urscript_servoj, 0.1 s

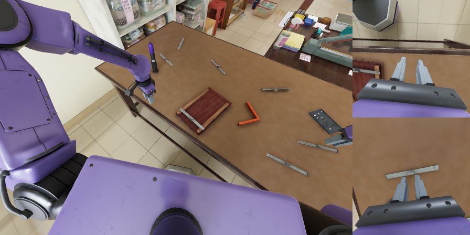R joints 106 81 55 58 -51 -91 7, 422 -696 71, 0 0 -100, 10 100 0, 22. L joints 142 19 14 109 -23 -49 5, 480 231 112, 0 0 -100, 59 81 0, 30. Torso joints 696. Base. Camera 114 12 634, 47 9 -88, 19 -98 0
servoj([1.8569, 1.4170, 0.9686, 1.0101, -0.8941, -1.5804, 0.1162]) # right
rq_move(196) # right
servoj([2.4840, 0.3265, 0.2480, 1.9005, -0.4086, -0.8527, 0.0913]) # left
rq_move(173) # left
set_torso([0.696])
set_base([0.000, 0.000, 0.0000])

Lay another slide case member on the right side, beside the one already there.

servoj([1.8898, 1.4210, 0.9329, 1.0267, -0.8951, -1.5763, 0.5347]) # right
servoj([2.4853, 0.3244, 0.2471, 1.9025, -0.4116, -0.8489, 0.0921]) # left
set_base([0.000, 0.000, -0.0004])
